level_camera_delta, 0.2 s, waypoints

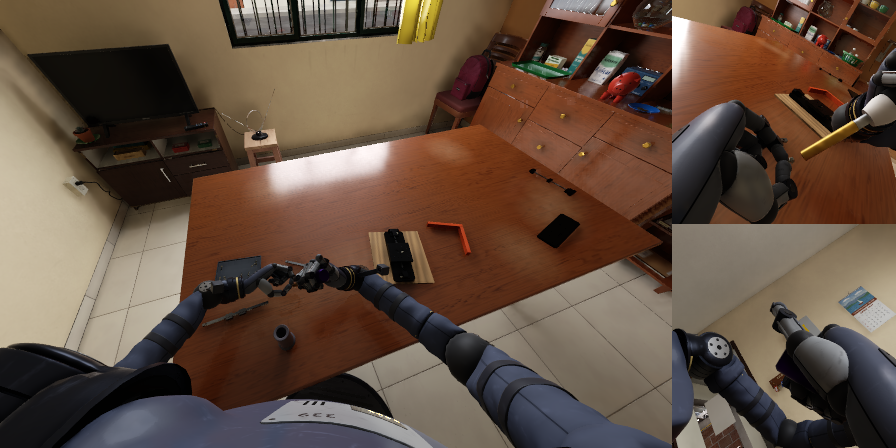R -63 453 187, -44 -33 -84, -54 -64 54, 0, tips 66 96 77, 21 35 77, 5 31 69, -11 29 63, -27 39 71. L -123 617 279, 89 39 -25, -33 16 -93, 0, tips 18 -41 106, 19 -53 107, 7 -45 63, -10 -43 56, -22 -42 51. Base. Head 9 50. Camera 695, 0 77 64, 100 0 0

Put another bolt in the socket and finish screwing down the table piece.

R500500499500501500500t498499503i500500494m500503495r499503497l500501498 L501500502516473491500t500497499i501506495r499500501l500500500 B500500500 E500500
